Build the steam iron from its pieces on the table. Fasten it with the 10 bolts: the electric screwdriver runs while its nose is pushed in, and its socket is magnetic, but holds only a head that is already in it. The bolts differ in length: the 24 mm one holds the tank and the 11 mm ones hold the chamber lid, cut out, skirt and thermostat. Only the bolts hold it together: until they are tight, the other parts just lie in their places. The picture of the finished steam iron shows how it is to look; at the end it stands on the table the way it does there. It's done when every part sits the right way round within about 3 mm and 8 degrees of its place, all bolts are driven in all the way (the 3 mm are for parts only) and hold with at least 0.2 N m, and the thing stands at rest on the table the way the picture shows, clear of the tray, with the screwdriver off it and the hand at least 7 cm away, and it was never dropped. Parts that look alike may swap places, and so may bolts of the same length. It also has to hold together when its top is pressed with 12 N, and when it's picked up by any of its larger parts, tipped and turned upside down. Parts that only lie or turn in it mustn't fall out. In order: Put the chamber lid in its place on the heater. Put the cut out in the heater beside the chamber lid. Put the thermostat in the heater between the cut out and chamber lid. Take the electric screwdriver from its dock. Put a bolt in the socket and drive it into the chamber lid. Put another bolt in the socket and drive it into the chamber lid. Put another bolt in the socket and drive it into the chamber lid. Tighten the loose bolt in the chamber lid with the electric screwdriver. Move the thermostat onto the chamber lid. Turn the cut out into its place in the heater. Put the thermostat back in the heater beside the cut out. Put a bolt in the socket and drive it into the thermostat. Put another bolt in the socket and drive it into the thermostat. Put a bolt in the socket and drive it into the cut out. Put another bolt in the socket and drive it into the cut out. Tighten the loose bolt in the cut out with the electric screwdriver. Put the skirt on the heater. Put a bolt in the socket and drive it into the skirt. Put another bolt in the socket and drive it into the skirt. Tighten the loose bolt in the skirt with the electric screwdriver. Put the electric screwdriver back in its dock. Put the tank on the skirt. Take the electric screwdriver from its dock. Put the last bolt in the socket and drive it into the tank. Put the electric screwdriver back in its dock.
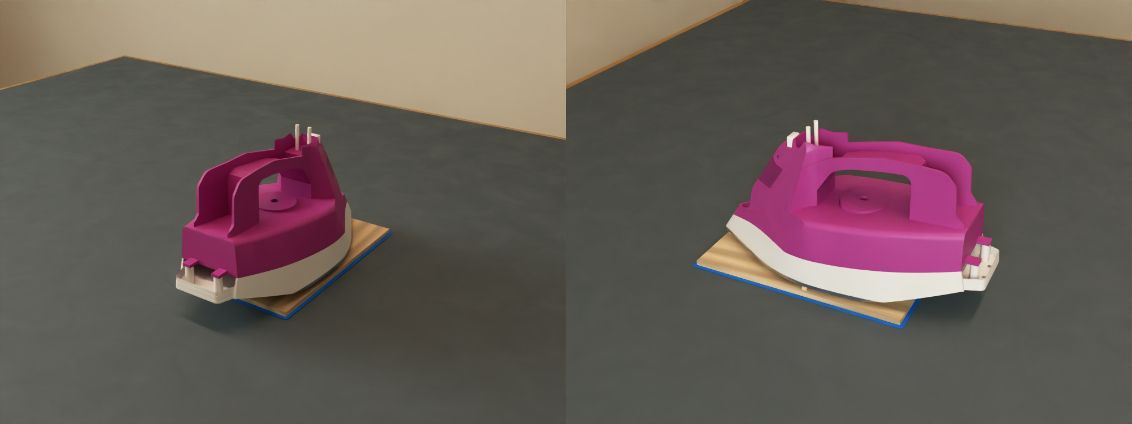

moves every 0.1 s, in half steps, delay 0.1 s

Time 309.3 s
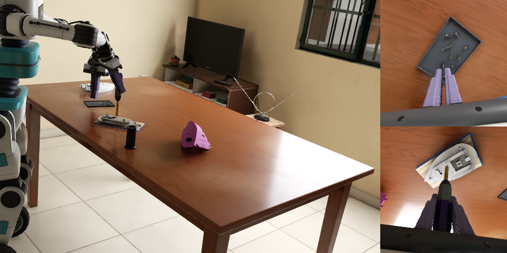C519 R438639763536589528439499579029e412566671 L393673828497599490594499466008e333592874

R500504502 L496526498500508500500
R498506502 L498532498500508500500
R498504502 L498530498500506500500
L498524496500504500500
R500500500 L500516498
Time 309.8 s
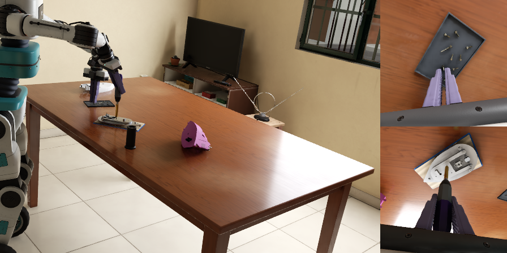C519 R437641764536589528439499579029e412567672 L393679827497599490592499461008e333594873

R500500500 L500508500
R500500500 L500502500
L500502500500500500492
hold
R498500500
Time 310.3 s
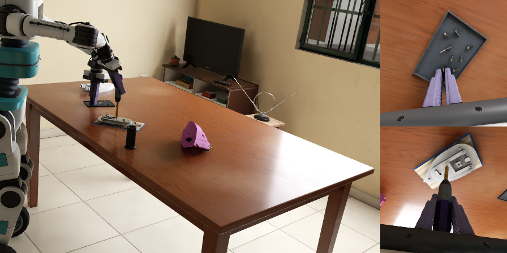C519 R437641764536589528439499579029e412567672 L393681827497599490592499460007e334595872

hold
hold
R500500500
R500502500
hold
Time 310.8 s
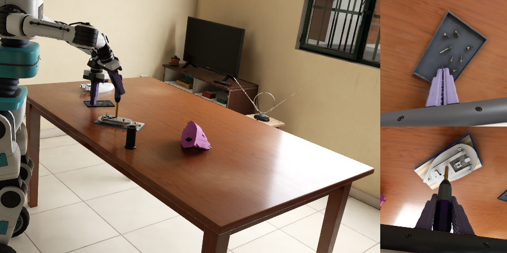C519 R437641764536589528439499579029e412567672 L393681827497599490592499460002e334595872

R500500500
hold
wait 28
R500502500 L500496500
R500506500 L500488500
R498508500 L504476498500504496500
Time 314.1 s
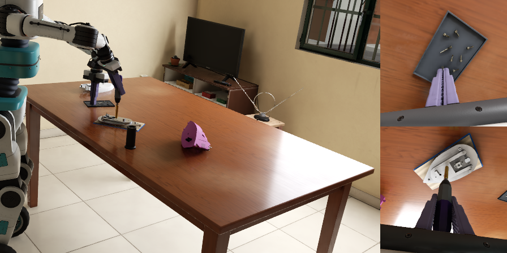C519 R437642764536589528439499579029e412567672 L393681827496599490592499460002e334595872

R498510500 L506470497501510490500
R500514500 L512472495500518478500
R500512500 L521480490499526468500
R500510500 L527488484502534458500
L532492479504540452500
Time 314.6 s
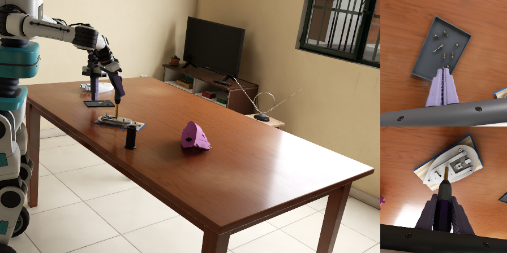C519 R437643764536589528439500579029e412568672 L396674826511599490585486449002e329591875

R498510500 L532490479506542448500
L530486479509540447500
R500510500 L528482478510538449500
L526480478512536449500
R500510500 L524478478512532451500
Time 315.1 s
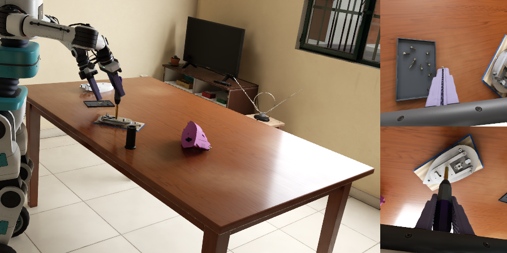C519 R437643764536589528439500579029e412568672 L404671820551585485545459421002e317589878

R498510500502500500500 L520476478514528451500
R498512500 L516476477516522455500
L512476479516518459500
L512474481515516461500
L512474481515512461500
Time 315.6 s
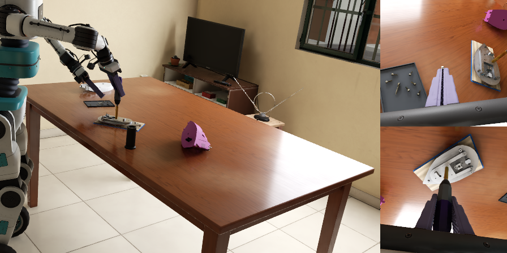C519 R437644764536589528439500579029e412568672 L409665814577560478506459409002e309592877

R500510500 L512472483516510459500
L512468483518508457500e479536482
L510464481520506458500
L510460477522502456500
L506460478524500456500
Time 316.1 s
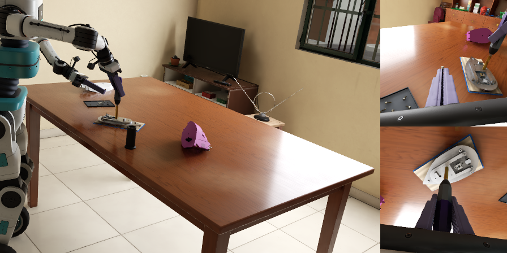C519 R437644764536589528439500579029e412569672 L411657809593531478485476404002e303601873

R498506502 L504460478524498458500
R498500502 L504468482517496465500
R498496500 L501480490512498477500
R500498500 L500490496507500489500
L500496498502500496500
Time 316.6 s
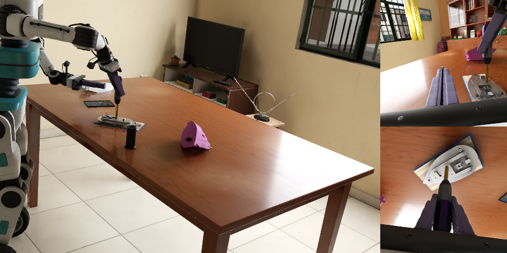C519 R437643764536589528439500579029e412568672 L413648805598502482482499402002e301611866

R500498502
L500500500
hold
hold
hold
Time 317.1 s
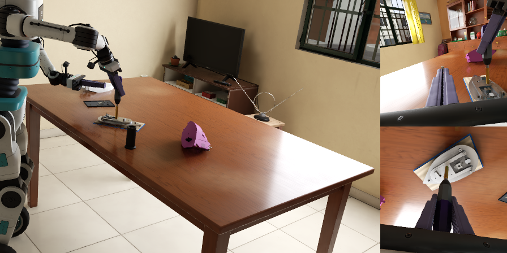C519 R437643764536589528439500579029e412568672 L413648804598500482482501402002e301612865

hold
R498490500
R498472502
R500464502
R500480498
